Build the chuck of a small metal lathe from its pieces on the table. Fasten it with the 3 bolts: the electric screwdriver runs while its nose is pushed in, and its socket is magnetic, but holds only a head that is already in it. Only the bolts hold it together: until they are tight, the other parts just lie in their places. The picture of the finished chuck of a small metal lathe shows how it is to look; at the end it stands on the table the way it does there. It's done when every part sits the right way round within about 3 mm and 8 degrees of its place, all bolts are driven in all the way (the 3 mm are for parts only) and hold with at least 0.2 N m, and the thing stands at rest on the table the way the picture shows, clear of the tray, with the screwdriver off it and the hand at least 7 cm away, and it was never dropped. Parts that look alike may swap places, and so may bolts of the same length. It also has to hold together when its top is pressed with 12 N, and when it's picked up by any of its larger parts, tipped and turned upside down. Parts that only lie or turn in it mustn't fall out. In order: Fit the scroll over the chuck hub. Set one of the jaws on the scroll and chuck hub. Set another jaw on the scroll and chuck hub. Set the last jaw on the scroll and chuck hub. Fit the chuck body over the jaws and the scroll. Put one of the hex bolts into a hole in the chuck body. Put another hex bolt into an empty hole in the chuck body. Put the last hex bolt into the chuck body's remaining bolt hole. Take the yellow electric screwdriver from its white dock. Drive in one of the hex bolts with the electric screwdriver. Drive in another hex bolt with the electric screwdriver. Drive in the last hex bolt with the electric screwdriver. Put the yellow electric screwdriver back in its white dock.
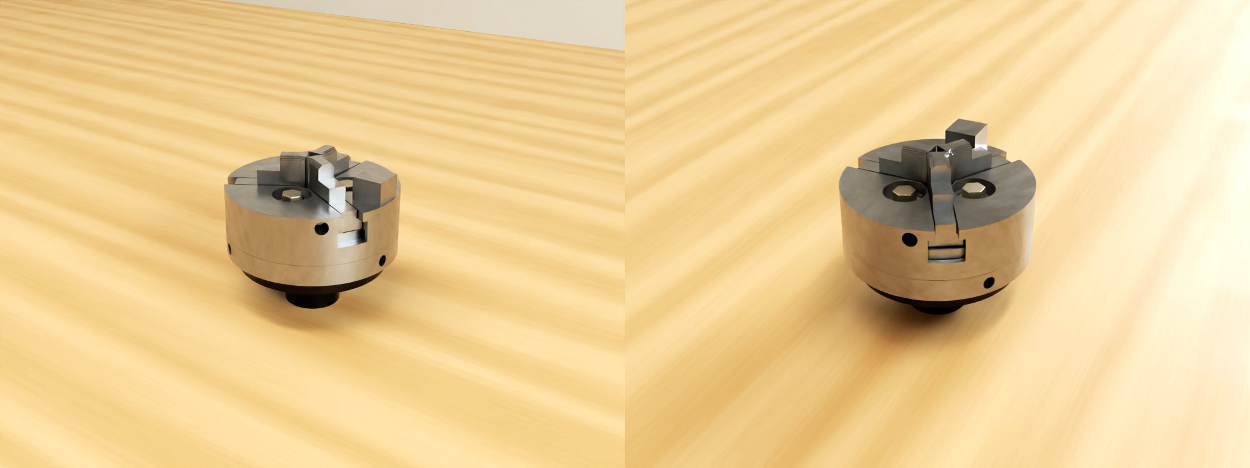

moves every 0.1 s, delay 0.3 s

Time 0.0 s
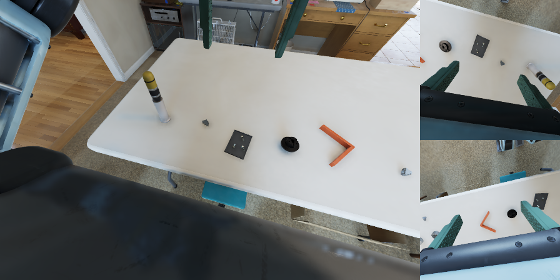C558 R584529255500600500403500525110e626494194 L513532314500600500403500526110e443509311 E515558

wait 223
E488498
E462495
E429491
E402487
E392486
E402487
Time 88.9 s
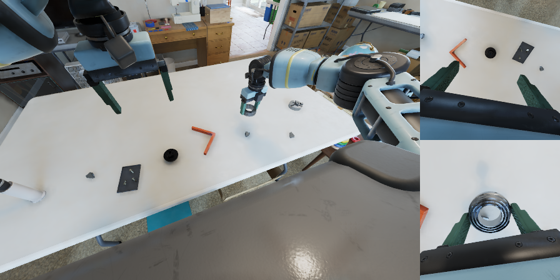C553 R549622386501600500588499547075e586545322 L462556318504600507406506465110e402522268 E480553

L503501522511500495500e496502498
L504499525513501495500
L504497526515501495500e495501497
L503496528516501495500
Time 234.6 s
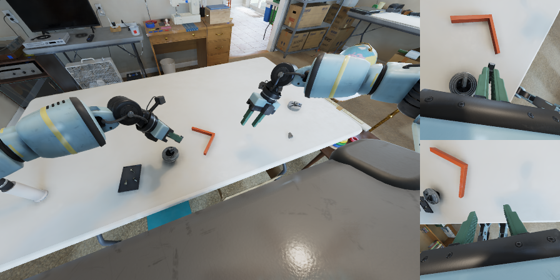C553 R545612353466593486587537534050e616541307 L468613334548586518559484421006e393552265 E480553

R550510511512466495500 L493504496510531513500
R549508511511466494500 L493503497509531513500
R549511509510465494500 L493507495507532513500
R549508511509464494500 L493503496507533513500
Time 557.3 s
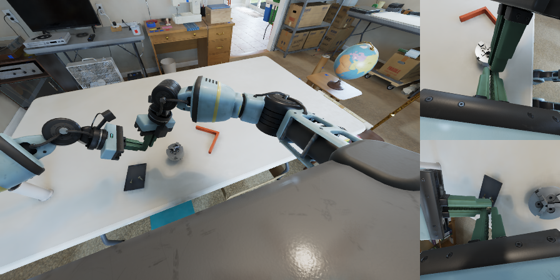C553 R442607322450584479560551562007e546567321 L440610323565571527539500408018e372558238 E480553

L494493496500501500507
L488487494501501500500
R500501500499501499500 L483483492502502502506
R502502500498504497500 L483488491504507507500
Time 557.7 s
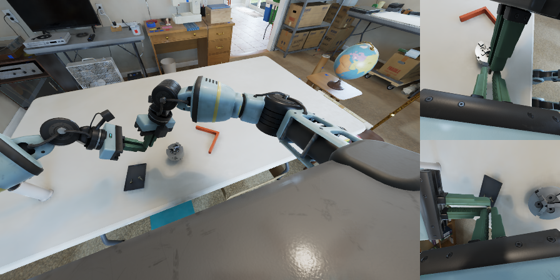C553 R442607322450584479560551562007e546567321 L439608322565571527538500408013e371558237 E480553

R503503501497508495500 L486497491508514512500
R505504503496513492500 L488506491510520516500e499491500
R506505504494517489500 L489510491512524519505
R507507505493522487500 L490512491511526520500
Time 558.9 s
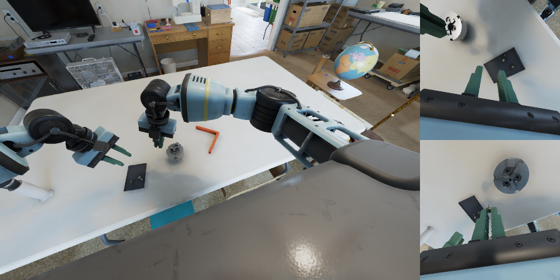C553 R451614327480598492596518478007e538562320 L423614310526596510437525426028e371550238 E480553

R509510505502527490500 L491513492498529513500
R506513503502520493500e492499498 L493516494498523510500
R504516502502512495500 L495520495498516507500
R502516502501506498500 L498522496499509504500
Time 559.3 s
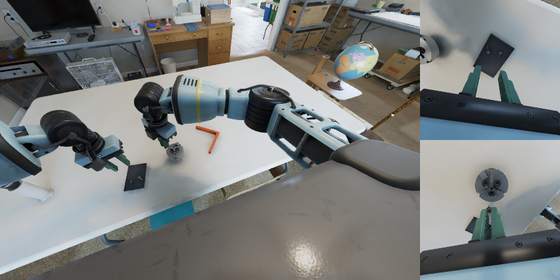C553 R456618329496600499577502437007e534561319 L419620306507600502407507464033e373549242 E480553

R500515501 L499522499e503506504
R500512500500500500500 L499519500
R500507500 L499512501
R500503500 L500505500500500500500
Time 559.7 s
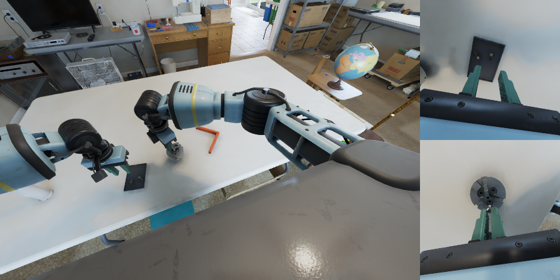C553 R457624330500600500569500428007e532562318 L417629305500600499402500479033e375551245 E480553

hold
hold
hold
hold
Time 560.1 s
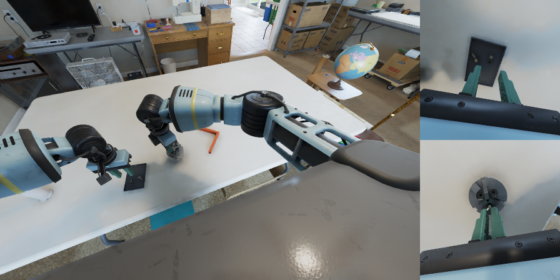C553 R457626330501600501570500428007e532563318 L417632305500600499402500479033e375553245 E480553

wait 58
R500501500
R500502500
R500504500501501500500
R500504501
R500504500
R500503500
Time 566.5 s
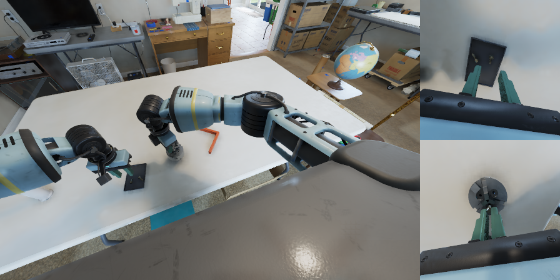C553 R457627330501600501570500428007e532564318 L417632305501600499402500479033e375553245 E480553

R501503499
R501503500
R500503500
R500502500
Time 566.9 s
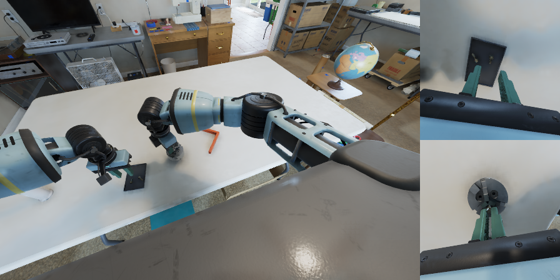C553 R457629330500600501569501428007e532564317 L417632305501600499402500479033e375553245 E480553

R500501500
R500501500
hold
hold
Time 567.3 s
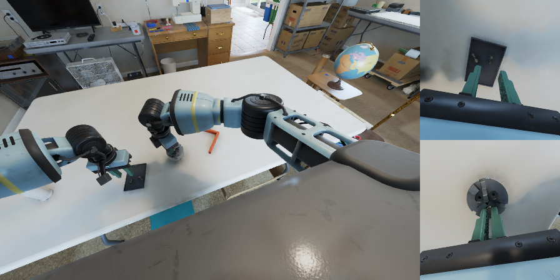C553 R457630330500600501569501428007e532565317 L417632305501600499402500479033e375553245 E480553

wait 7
R500500500500500500514
hold
R500500500500500500503
R500497500
R500493500
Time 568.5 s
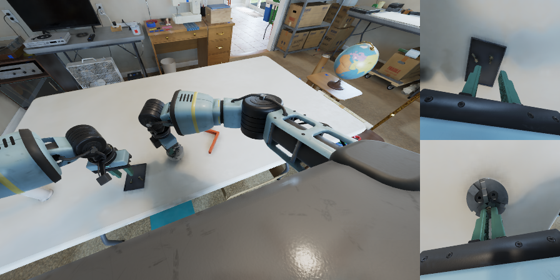C553 R457630330500600501569501428017e532565317 L417632305501600499402500479033e375553245 E480553

R500485500
R500479500
R500480500
R500486500
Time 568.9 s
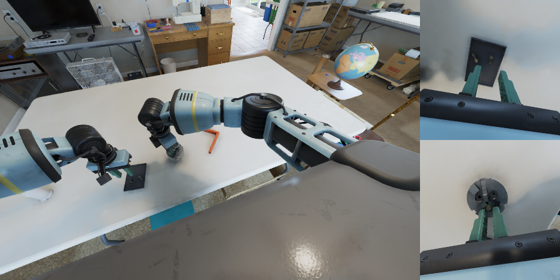C553 R457628330501600501569501428012e532563318 L417632305501600499402500479033e375553245 E480553

R500493500
hold
hold
hold
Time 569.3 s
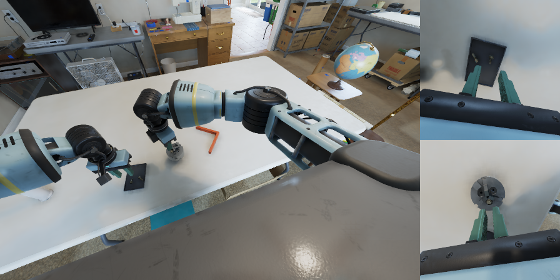C553 R457620330500600502569501428012e533560319 L417632305501600499402500479033e375553245 E480553

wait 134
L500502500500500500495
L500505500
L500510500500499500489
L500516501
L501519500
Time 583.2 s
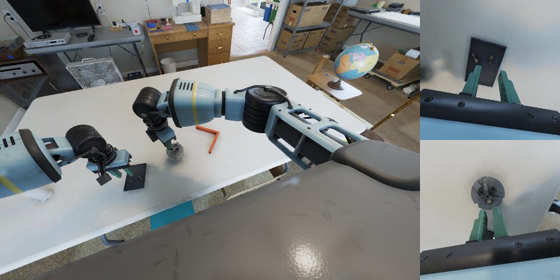C553 R457620330500600501569501428012e533560319 L417632305501600500402500479028e375553245 E480553

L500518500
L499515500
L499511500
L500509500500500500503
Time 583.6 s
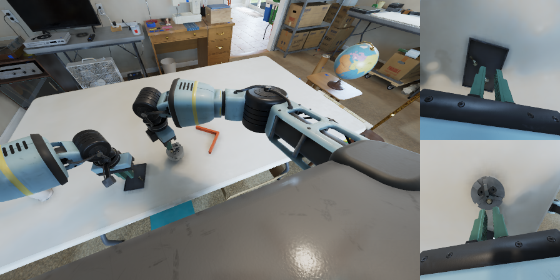C553 R457620330500600501569501428012e533560319 L418639305501600499402500478017e376557246 E480553

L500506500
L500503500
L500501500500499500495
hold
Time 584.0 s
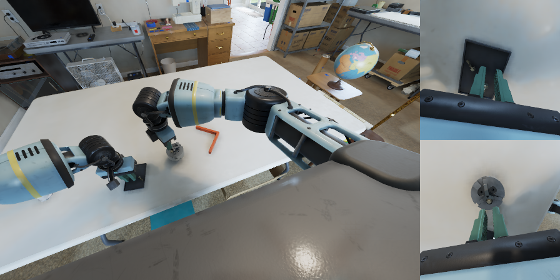C553 R457620330500600501569501428012e533560319 L417644305501600499402500478020e377559246 E480553

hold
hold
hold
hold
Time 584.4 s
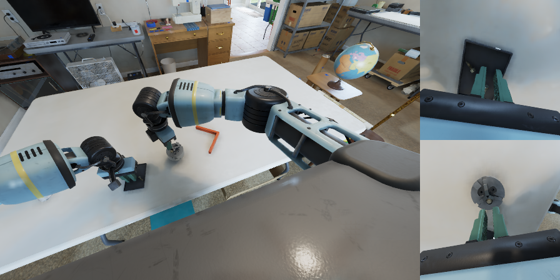C553 R457620330500600501569501428012e533560319 L417644305501600499403500477015e377559246 E480553

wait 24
L500498500
L500493500
L500486500500500500509
L501479500
L502475500500500500516
L501477499
L499484500
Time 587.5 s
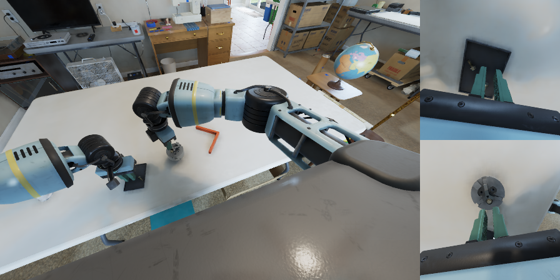C553 R457620330500600501569501428012e533560319 L417640305500600499403500477024e376557246 E480553

L499492500
hold
hold
hold
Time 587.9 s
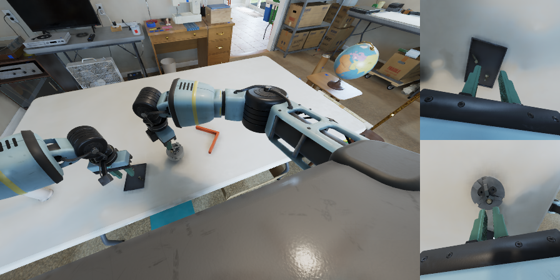C553 R457620330500600501569501428012e533560319 L417632305500600499403500478034e375553245 E480553

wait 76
L499499508500501500500
L498499519500502500500
L496499526500503500500
L495500527500503500500
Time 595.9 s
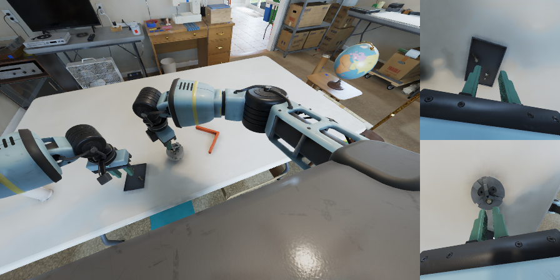C553 R457620330500600501569501428012e533560319 L417631306501600499402500478034e376553246 E480553

L496500518500502500500e509498512
L498500507
hold
hold
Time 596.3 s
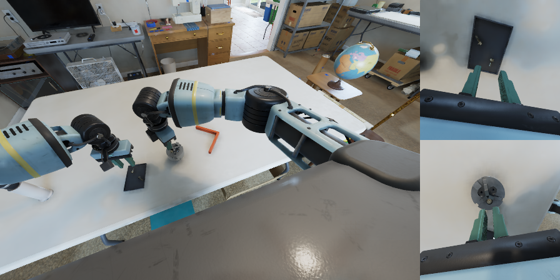C553 R457620330501600501569501428012e533560319 L416631316501600499402500482034e380553252 E480553

hold
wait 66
L500502500500500500495
L500505500
L499510500500500500489
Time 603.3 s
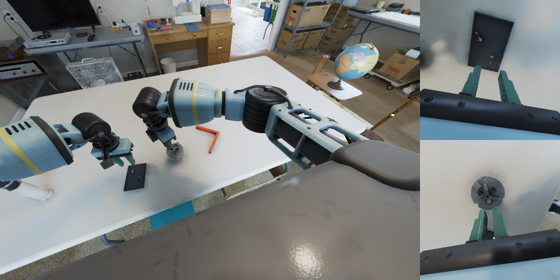C553 R457620330500600501569501428012e533560319 L415631316501600499402500482034e380553252 E480553

L499517500
L500520500
L500518500500500500497
L500515500
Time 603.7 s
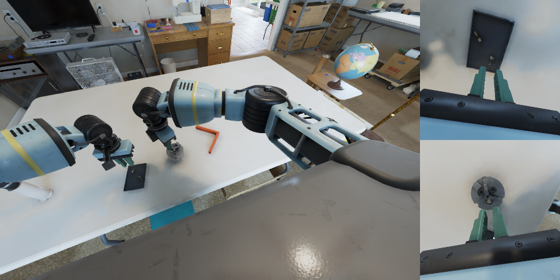C553 R457620330500600501569501428012e533560319 L415636316501600499402500482017e381555252 E480553

L500512500
L500510500
L500506500
L500503500
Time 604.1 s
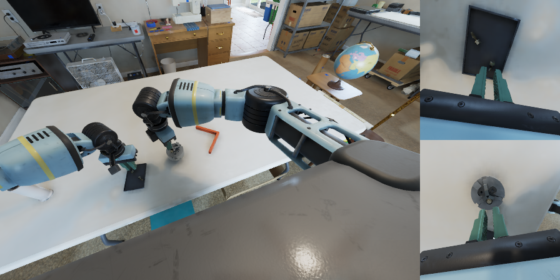C553 R457620330500600501569501428012e533560319 L415642316501600499402500482014e382559253 E480553

hold
hold
hold
hold
